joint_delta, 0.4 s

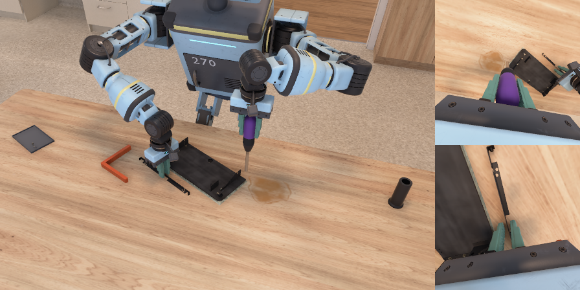R joints 121 16 -119 92 -88 61 9, 498 -66 18, 1 0 -100, 91 -42 1, 14. L joints 125 44 -80 102 -81 103 -120, 498 221 271, 0 0 -100, 0 -100 0, 34. Torso joints 396. Base. Camera 1341 382 942, -73 -22 -65, -30 95 1

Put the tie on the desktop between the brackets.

R498500499498499499499500 L501501501502500499500491
